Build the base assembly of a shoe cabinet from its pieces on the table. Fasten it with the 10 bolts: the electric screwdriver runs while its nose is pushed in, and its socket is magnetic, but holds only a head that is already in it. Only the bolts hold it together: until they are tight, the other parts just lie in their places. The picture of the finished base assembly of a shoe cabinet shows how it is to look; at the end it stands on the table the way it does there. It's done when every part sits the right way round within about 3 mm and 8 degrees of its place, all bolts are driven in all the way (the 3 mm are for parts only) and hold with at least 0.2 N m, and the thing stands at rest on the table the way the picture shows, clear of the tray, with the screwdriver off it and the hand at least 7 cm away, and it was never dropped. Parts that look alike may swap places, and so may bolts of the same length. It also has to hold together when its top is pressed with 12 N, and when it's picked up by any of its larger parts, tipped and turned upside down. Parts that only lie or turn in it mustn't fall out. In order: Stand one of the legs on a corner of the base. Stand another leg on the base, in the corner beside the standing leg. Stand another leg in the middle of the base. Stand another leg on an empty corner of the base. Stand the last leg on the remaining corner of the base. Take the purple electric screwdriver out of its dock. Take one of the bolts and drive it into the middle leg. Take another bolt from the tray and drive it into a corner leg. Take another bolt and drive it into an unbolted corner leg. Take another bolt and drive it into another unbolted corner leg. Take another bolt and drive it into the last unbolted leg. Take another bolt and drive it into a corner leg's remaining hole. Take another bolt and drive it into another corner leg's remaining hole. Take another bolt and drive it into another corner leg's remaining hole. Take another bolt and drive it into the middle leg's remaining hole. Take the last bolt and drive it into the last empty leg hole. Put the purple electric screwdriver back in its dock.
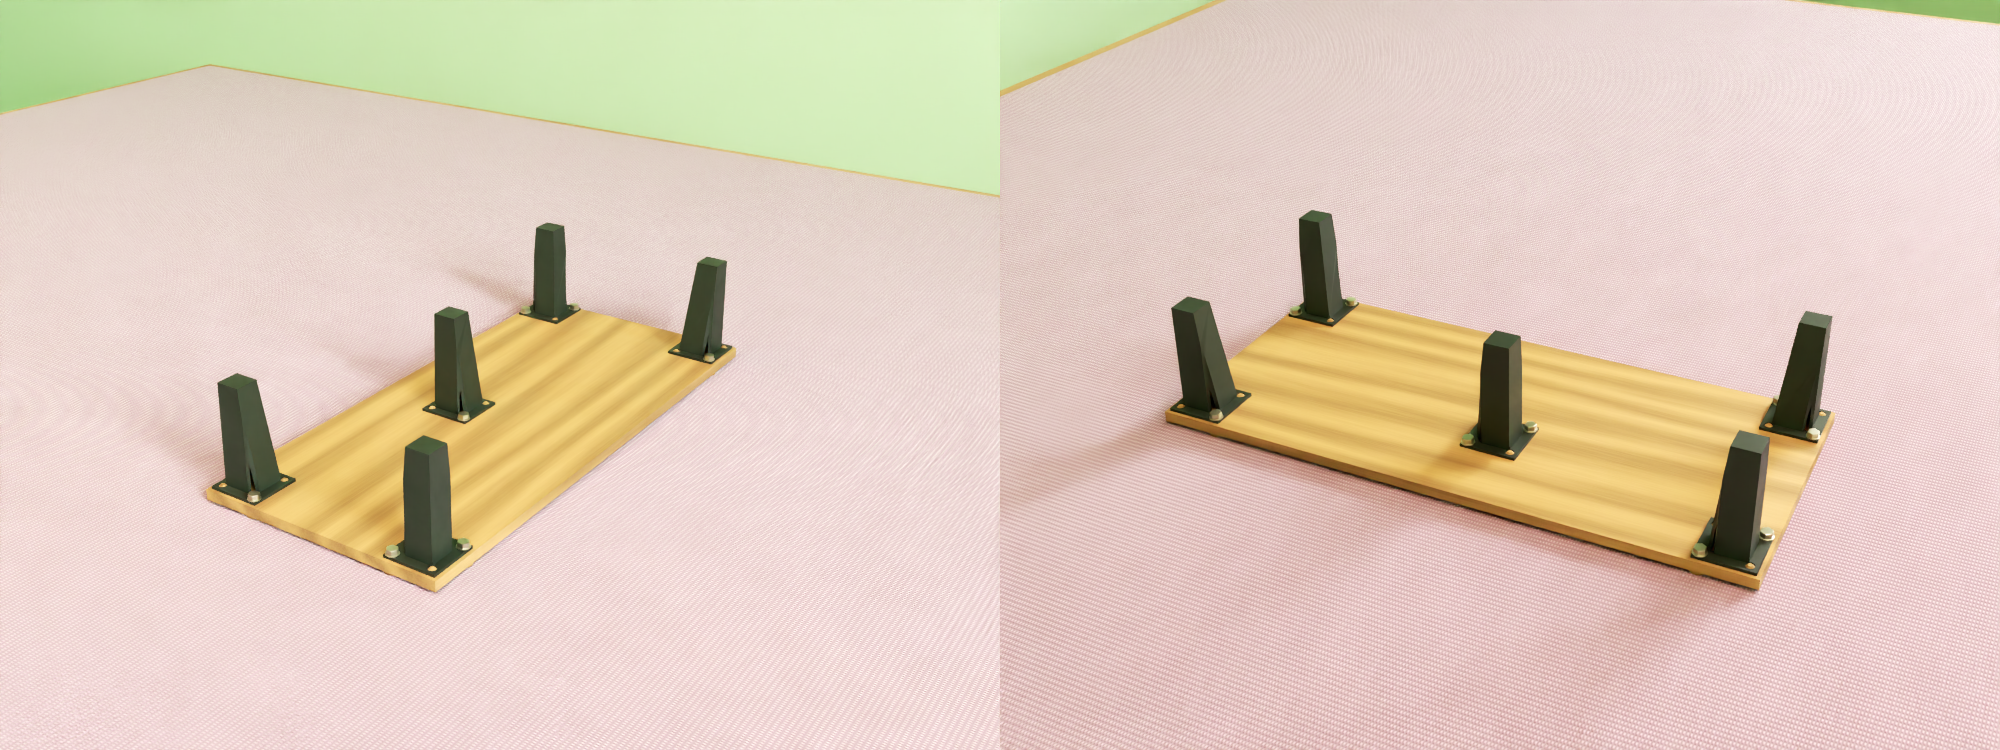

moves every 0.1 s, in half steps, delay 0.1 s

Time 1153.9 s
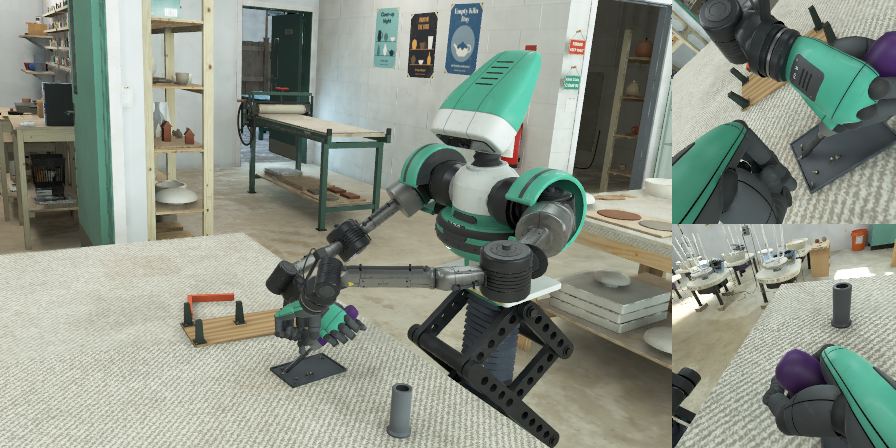C514 R522648582566568532544500410000t536562603i520535571m505536568r491533563l478531560e516614661 L491643551501600500561499421000t521456581i517453624m506457574r490460566l478461560e586585524

hold
R500502500
R500502500
R500502500
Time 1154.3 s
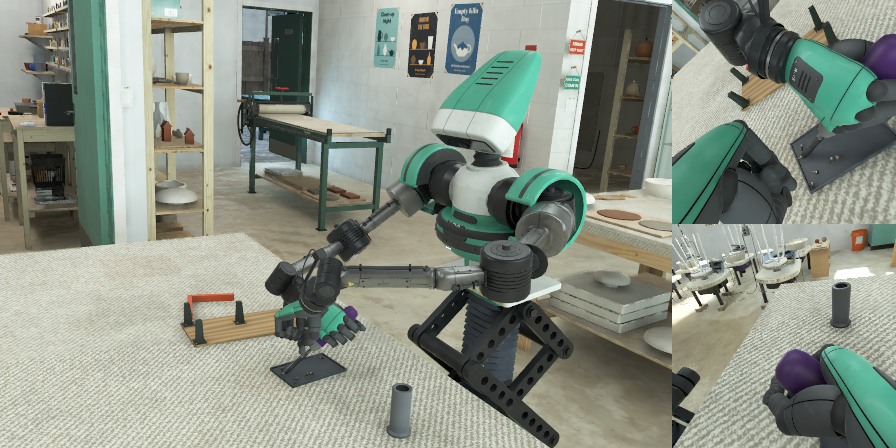C514 R522648582566568532544500410000t536562603i520535571m505536568r491533563l478531560e516613660 L491643551501600500561499421000t521456581i517453624m506457574r490460566l478461560e586585524

R498504504500498500500
R494504512500492500500
R487502526502482500500e490486490
R485502533500478500500e486480492
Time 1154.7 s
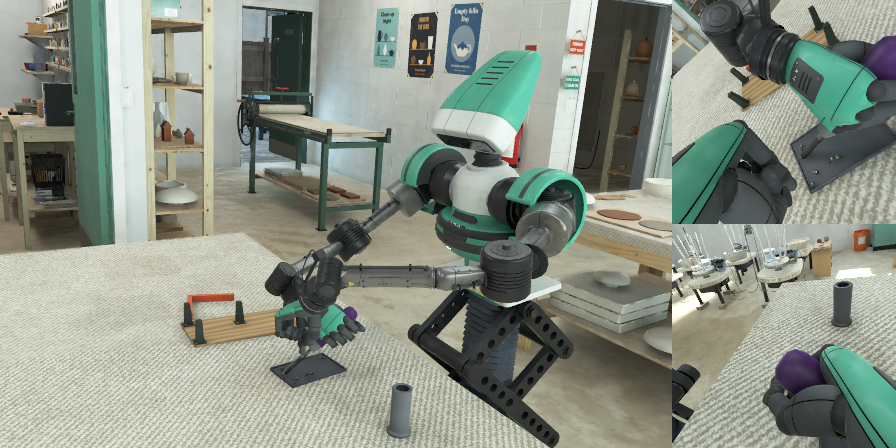C514 R521649583564569533547500411000t536562603i520535572m505536568r491533563l478531560e516613660 L491643551501600500561499421000t521456581i517453624m506457574r490460566l478461560e586585524

R493508520498486504500
R502516508496496508500e492498514
R508520504494500510500
R506518504494500510500
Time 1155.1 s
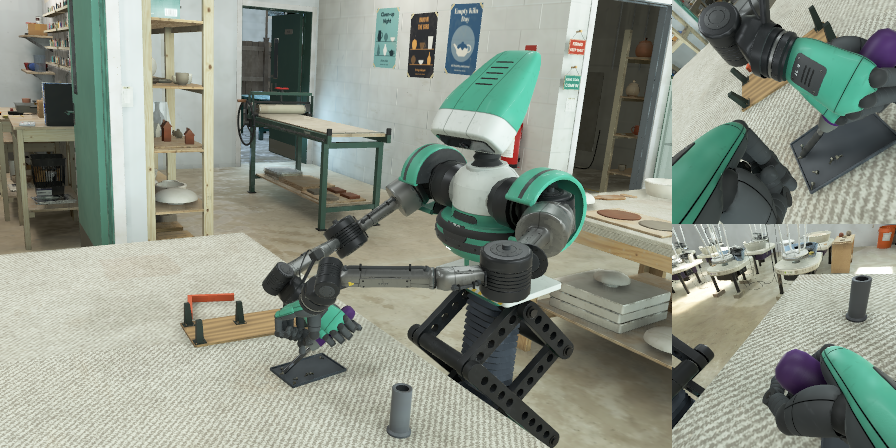C514 R520651587557572538555500417000t536562603i520535572m505536568r491533563l478531560e514611661 L491643551501600500561499421000t521456581i517453624m506457574r490460566l478461560e586585524

R506516502494500508500r499511491
R504512502496500506500
R504508500
R502502498
